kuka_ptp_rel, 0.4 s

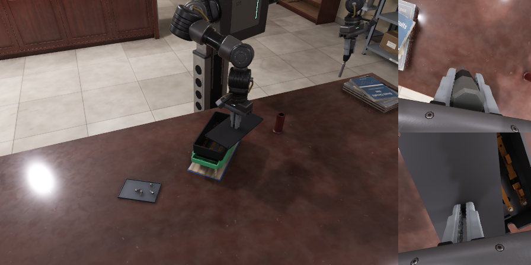R joints 113 49 -130 86 -69 16 26, 543 -470 190, 0 0 -100, -99 -15 0, 7. L joints 118 22 -110 88 -74 14 -31, 618 181 331, 23 -4 -97, -14 -99 1, 29. Torso joints 736. Base. Camera 1160 -1177 922, -59 49 -64, 64 76 0

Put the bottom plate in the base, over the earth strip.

R: PTP_REL {A1 -1.58, A2 0.42, A3 2.24, A4 3.57, A5 -0.07, A6 -2.46, A7 -11.62}
R: GRIP(0.1)
L: PTP_REL {A1 -0.05, A2 0.03, A3 -0.01, A4 0.06, A5 0.04, A6 -0.06, A7 0.03}
L: GRIP(0.0)
